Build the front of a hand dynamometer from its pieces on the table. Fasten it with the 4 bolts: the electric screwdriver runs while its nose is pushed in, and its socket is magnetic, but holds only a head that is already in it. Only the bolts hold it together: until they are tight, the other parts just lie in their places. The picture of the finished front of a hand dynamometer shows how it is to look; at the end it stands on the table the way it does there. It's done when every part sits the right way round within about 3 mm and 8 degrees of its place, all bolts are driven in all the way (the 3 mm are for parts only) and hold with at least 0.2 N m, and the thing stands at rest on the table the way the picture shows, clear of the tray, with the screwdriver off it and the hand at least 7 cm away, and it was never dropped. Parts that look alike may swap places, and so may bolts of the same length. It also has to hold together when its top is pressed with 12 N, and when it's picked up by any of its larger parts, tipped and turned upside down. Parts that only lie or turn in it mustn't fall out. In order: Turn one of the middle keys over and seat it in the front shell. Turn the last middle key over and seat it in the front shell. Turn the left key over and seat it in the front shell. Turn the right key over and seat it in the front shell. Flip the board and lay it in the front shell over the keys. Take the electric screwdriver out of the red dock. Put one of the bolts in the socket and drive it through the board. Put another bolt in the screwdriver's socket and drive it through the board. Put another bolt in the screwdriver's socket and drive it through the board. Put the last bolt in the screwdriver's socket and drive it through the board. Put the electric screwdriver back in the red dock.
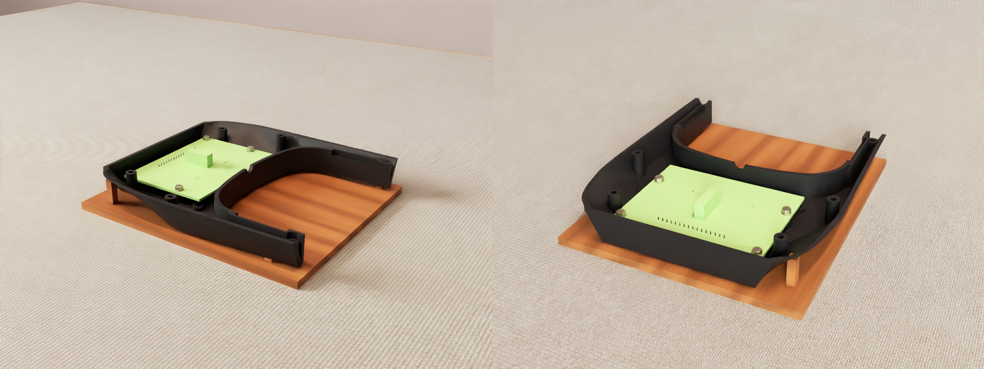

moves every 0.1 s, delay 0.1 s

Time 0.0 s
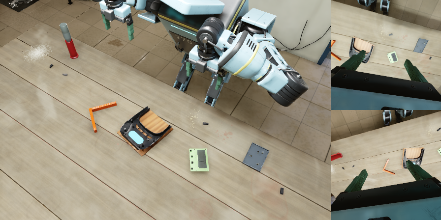C554 R453676476499600500583501444110e409658527 L534689421499600500583501444110e598669396

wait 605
R498500499500502499500
R494502495499507498500
R486505490498515495500
R477508486498523493500e493515508
R465511482498532491500
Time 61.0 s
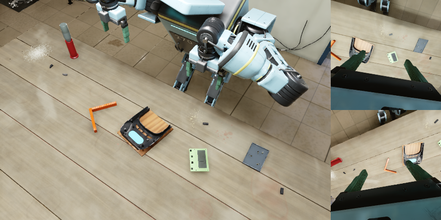C554 R449677473504600498573495431110e408659529 L534689421499600500583501444110e598669396

R454517480498540489500e491525515
R442524482499547488500
R431532487501553488500e491530523
R420539496503558489500
R412549508506561490500e495529529
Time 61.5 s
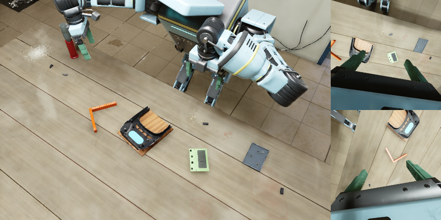C554 R419690464519597487494488401110e403673537 L534688421499600500583501444110e598669396

R408555522508562492500
R409560537510562494500
R412560553511561497500e501521534
R421556564512557499500
R432551571512552501500
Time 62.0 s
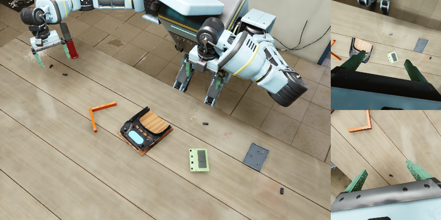C554 R371721482513598484406507466110e402686554 L534689421499600500583501444110e598669396

R443543573512546503500
R455534568511538504500
R467525558509530504500
R479517544506521503500
R488508526504512502500
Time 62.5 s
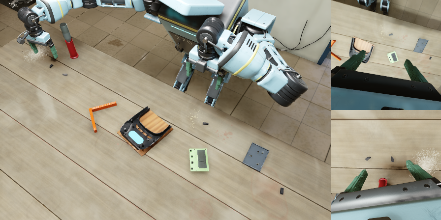C554 R345740518502600498408503538110e404690567 L534688422499600500583501444110e598669396

R495503510
hold
hold
hold
hold
R500500500500500500495
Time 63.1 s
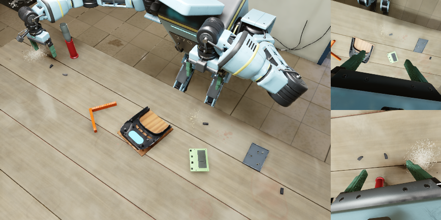C554 R343742522501600501410501544110e404690569 L534689421499600500583501444110e598669396

R500502500
R500505500500500500485
R500509500
R500513500500500500477
R501517500
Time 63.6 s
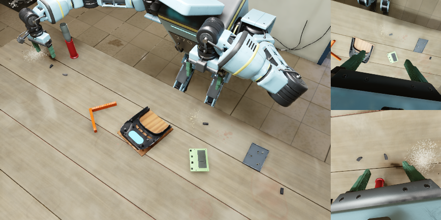C554 R343745522501600501410500544083e404691569 L534689421499600500583501444110e598669396

R501520500500500500471
R500521500
R499520500500500501478
R500518500
R501514499500500500494
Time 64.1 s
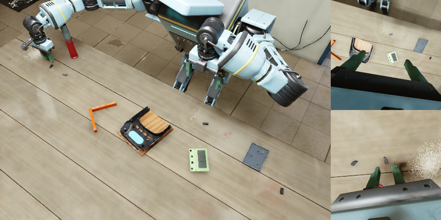C554 R343755522500600501410500544032e404693569 L534689421499600500583501444110e598669396

R500509499
R500507500
hold
R501507501
hold
R501507501501500499500
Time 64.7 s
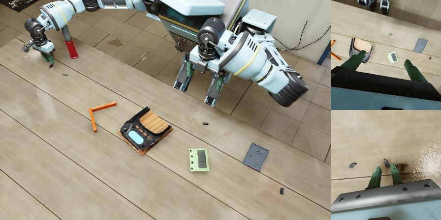C554 R343757521500600500411500545027e404695568 L534689421499600501583501444110e598669396

hold
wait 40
R501507501501500499503
R500508501
R500510501501500499496
R500514501
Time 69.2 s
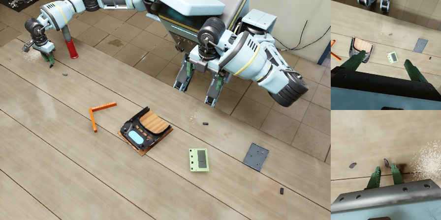C554 R343757521499600500411500546030e404695568 L534689421499600500583501444110e598669396

R500519501502500498496
R498503500500500499500
R498502501
hold
hold
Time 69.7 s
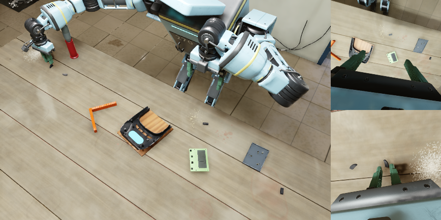C554 R342757521499600498411500546022e404695568 L534689421499600501583501444110e598670396

hold
hold
R501504500501500500497
hold
R501504501501500499497
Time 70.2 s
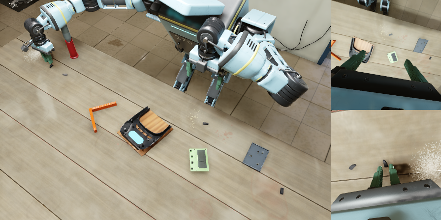C554 R342757521499600499411499546019e404695568 L534688421499600500583501444110e598669396

hold
R500504500500499500497
hold
R501504501501500499497
R501504501501500499500
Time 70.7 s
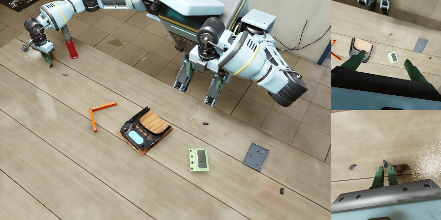C554 R342757521498600498411499546009e404695568 L534688421499600500583501444110e598669396

R501504500500500499497
hold
R500504501501500500497
hold
hold
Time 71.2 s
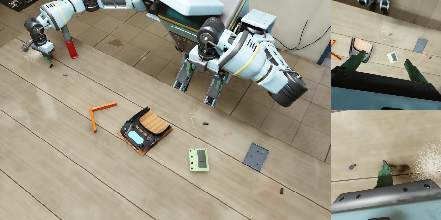C554 R342757521498600498411499546000e404695568 L534688421499600500583501444110e598669396

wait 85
R501502501
R501499500
R500496500
R500490500500500500514
R500485500500500500508
R500481500500500500508
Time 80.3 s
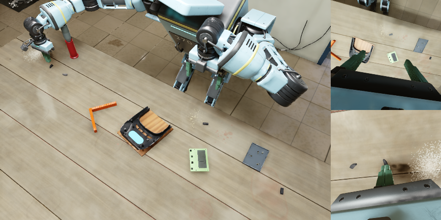C554 R342755521499600499411499546006e404694569 L534688421499600500583501444110e598669396

R500478501
R500477501500500499511
R500477500
R500481500500500500503
R500487500
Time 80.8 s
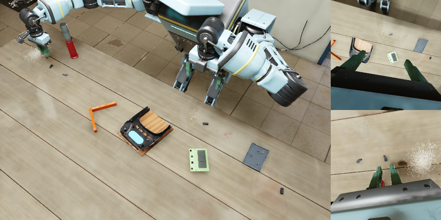C554 R342743521500600499411500546023e404691569 L534688422499600500583501444110e598669396

R500493500
hold
R500500500
hold
R500500500
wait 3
